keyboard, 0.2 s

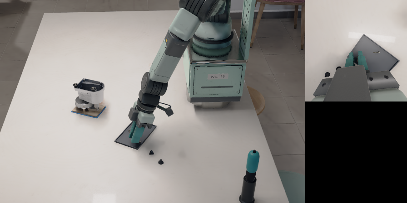R -72 1060 1290, -32 94 -11, -32 0 95, 16. Camera 1091, 0 57 82, 100 1 0

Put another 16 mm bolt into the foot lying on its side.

> f2 e1
